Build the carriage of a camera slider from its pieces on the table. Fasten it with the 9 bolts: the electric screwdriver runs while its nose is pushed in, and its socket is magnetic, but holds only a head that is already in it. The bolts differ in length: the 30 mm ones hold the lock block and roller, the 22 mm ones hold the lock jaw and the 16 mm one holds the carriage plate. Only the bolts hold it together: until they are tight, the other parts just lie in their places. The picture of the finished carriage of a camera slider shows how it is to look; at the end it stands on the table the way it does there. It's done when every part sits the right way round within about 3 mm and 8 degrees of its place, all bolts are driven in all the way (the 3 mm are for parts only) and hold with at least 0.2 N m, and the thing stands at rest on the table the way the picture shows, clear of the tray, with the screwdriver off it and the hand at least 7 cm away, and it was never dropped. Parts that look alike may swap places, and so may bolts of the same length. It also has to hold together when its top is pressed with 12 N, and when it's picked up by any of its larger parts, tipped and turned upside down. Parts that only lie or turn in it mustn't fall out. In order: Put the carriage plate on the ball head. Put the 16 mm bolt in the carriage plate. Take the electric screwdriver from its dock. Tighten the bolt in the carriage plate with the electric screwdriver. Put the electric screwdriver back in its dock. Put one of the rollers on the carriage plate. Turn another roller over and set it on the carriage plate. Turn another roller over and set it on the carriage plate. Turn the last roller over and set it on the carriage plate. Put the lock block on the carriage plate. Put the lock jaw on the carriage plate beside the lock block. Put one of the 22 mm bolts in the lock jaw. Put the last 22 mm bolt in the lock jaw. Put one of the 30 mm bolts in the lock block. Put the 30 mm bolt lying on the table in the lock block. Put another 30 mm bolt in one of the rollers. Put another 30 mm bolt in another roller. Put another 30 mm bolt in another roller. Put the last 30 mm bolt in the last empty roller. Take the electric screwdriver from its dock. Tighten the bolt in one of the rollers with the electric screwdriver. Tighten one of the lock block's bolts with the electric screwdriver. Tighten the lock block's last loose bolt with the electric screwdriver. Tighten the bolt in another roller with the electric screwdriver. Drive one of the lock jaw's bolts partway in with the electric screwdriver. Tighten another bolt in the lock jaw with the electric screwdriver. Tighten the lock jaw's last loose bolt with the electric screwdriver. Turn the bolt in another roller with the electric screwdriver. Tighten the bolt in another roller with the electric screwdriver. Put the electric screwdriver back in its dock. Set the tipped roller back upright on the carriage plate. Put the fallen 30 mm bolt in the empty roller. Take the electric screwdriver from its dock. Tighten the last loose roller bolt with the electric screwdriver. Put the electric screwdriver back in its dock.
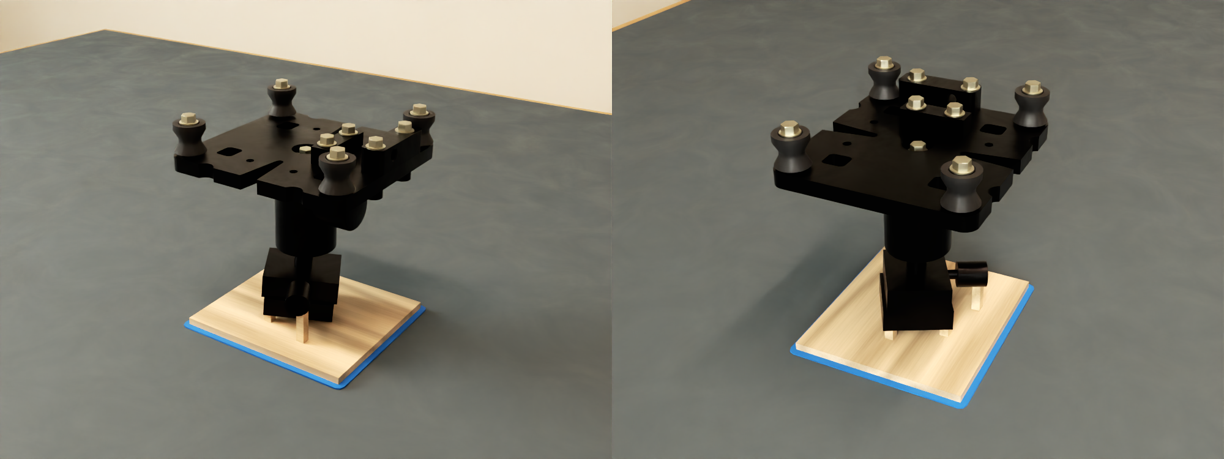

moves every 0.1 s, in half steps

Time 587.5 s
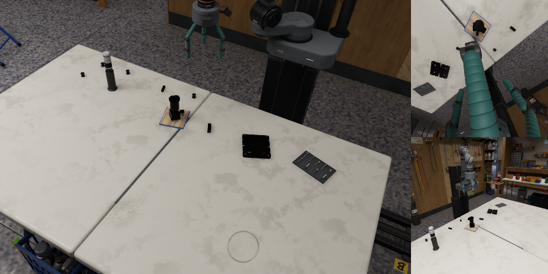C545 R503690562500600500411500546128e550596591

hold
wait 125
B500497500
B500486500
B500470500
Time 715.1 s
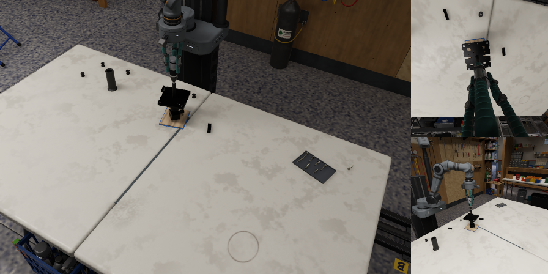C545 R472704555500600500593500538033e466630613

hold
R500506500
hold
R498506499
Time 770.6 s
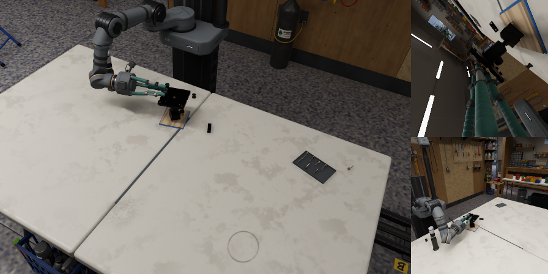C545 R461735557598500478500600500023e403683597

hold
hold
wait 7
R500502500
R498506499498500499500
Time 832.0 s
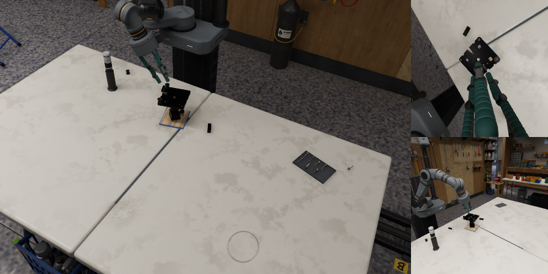C545 R462719557538593494479503402033e437637619

R507520500492448542500
R507522500497452538500
R507522500500458533500
R506522499499466528500
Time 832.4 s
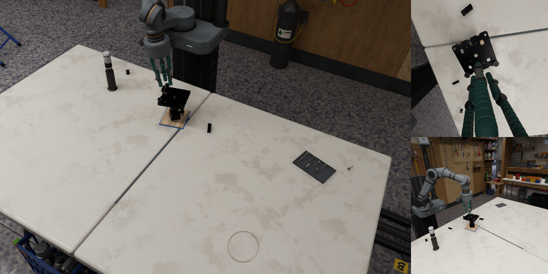C545 R464723557511599500515498401033e447637614

R504520500499474521500
R502518501500482514500
R502522501500490507500
R502524501
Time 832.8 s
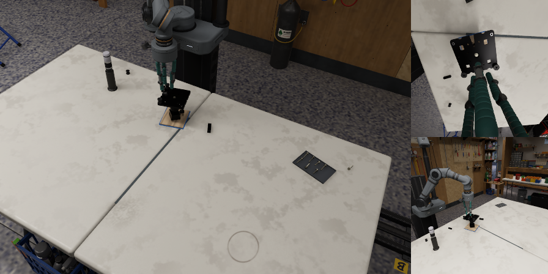C545 R464728557500600500530500405033e452638612

hold
hold
R500500500
hold
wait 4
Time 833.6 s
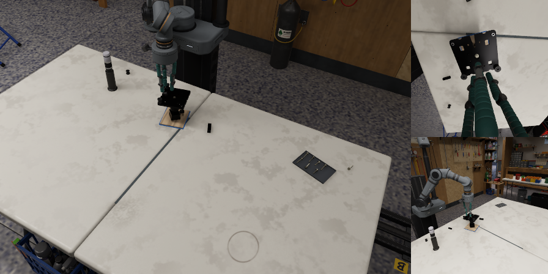C545 R464730557500600500530500404033e452639612

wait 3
R501502498
R501512498
R501522498
R501526498502502501500
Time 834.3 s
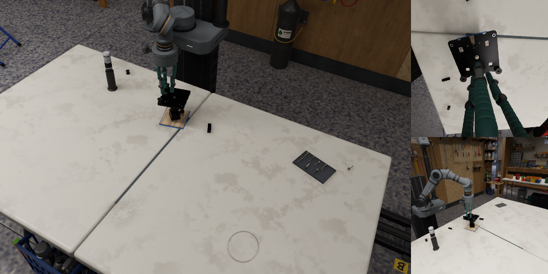C545 R464733556500600500529500404033e452639611

R501526498
R498522499
R497518501
R499510502
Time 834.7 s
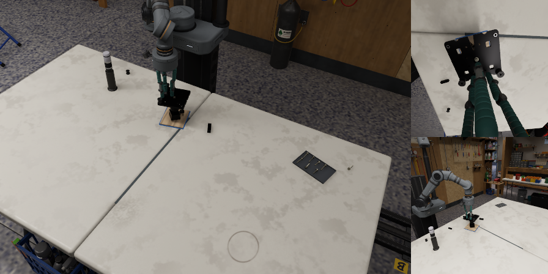C545 R464737556499600501529501404033e452641609

hold
hold
R500500500498500499468
hold
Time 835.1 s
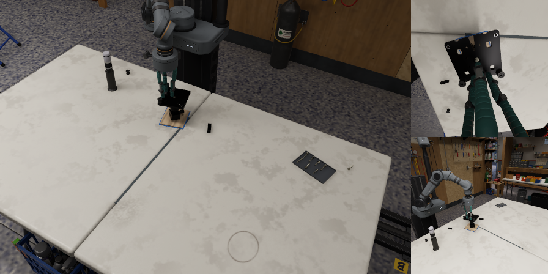C545 R464737556500600500529500404031e452641609

hold
hold
hold
hold
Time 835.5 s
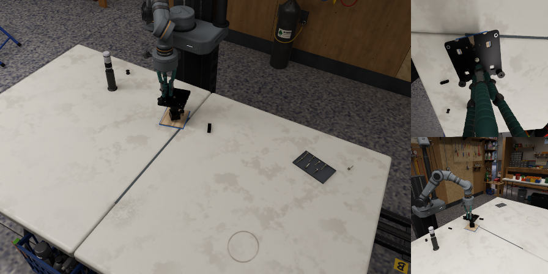C545 R464737556500600500529500404019e452641609

hold
hold
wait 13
R500494500
R500478500
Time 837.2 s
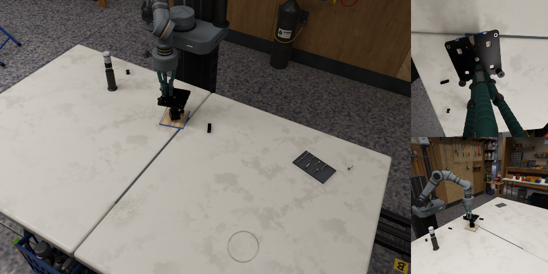C545 R464736556500600500529500404019e452641610

R502466501498504503500
R506472502494518510500
R511486502490530515500e520496517
R515494502487540520500
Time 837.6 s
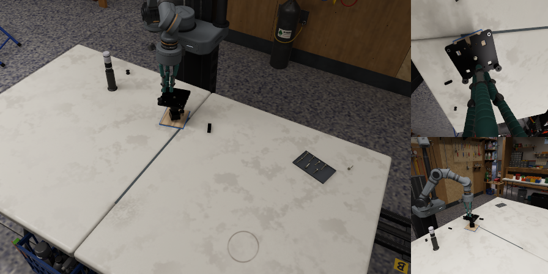C545 R466732557491600495513496401019e454639613

R514496504483544523500
R516494505482546524500
R516496505481550523500
R516496505476552523500
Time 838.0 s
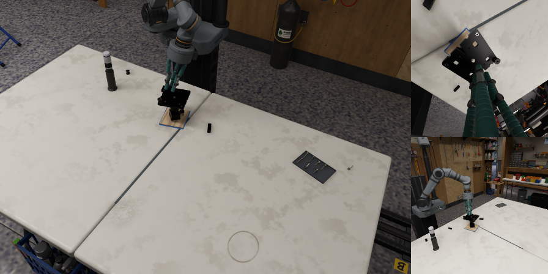C545 R469730557474596489484484403019e463638615

R517496506473552523500
R519494507469552523500
R519494507465554523500
R518494509459556524500
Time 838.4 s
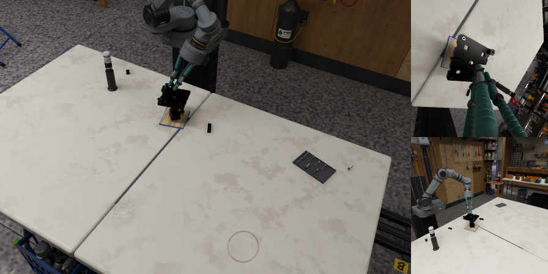C545 R473729559451585481450455426019e474641615

R521496508452554524500
R522498507447552524500e571544493
R524498508444550521500
R524498508440546521500
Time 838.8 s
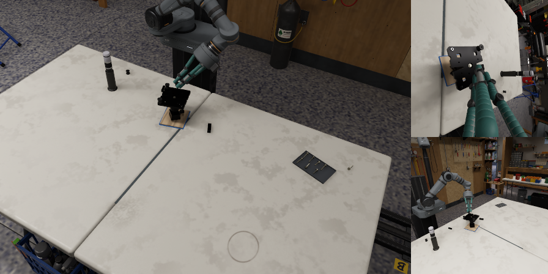C545 R478728561430566474440425472019e489649613

R524498508437542522500
R524500508435538521500
R522500507432534518500
R521502508430528517500e565570494
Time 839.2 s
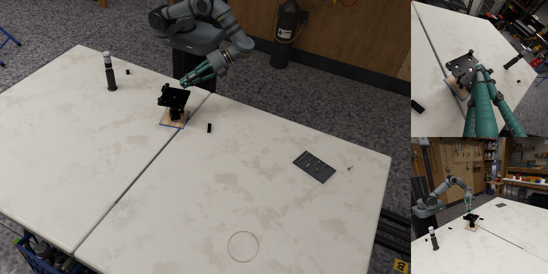C545 R483728562414541470451418528019e505661611

R521502508428524516500
R521502508434518515500
R519502507439514514500
R516504508448512512500
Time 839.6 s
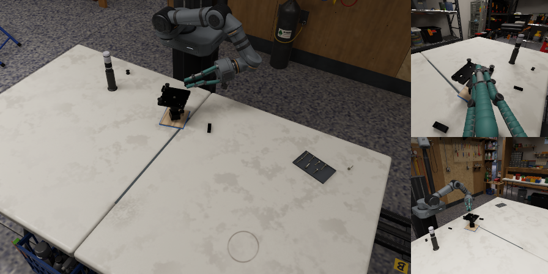C545 R487729564407516468465437570019e517675609

R513506506456510510500
R508514505471506508500
R505522503483502504500
R502526501
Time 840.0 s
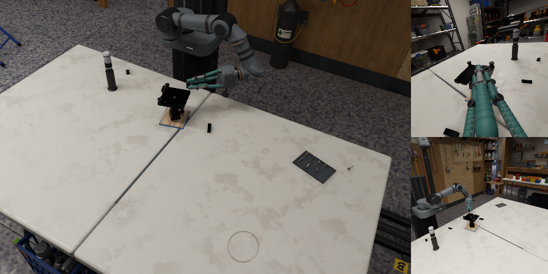C545 R489732565405505470471451582019e524684607

R498526499
R498516499500500500500
hold
hold
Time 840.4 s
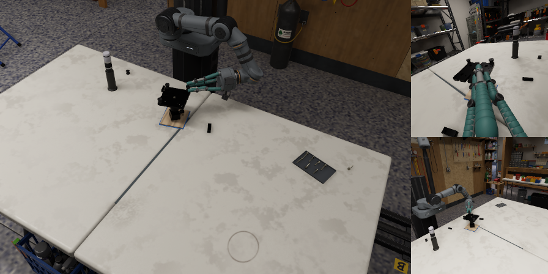C545 R489735565405505470471451582019e524687606

hold
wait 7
R500502500
R500506500503500499500
R500506500
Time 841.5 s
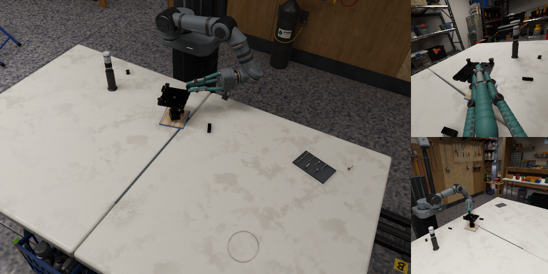C545 R489735565405506470471451582019e524688606

R500504500
R500504500
hold
R500502500
